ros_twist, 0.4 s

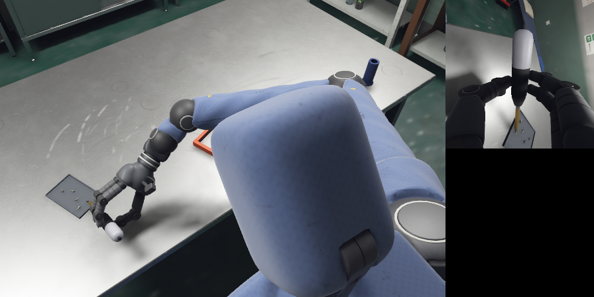R 599 174 74, -34 81 -48, 23 57 79, 26, tips 0 -25 176, 15 24 177, -15 24 177. Base. Camera -23 142 997, 58 -30 -76, -46 -89 0

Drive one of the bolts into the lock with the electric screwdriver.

twist: {linear: {x: 0.018, y: 0.036, z: -0.018}, angular: {x: 0.03, y: 0.01, z: -0.21}}
gripper: {position: 0.011}
thumb: {thumb_x: 0.000, thumb_y: 0.000, thumb_z: 0.000}
index: {index_x: 0.000, index_y: 0.000, index_z: 0.000}
middle: {middle_x: 0.000, middle_y: 0.000, middle_z: 0.000}
cmd_vel: {linear: {x: 0.000, y: 0.000}, angular: {z: 0.000}}
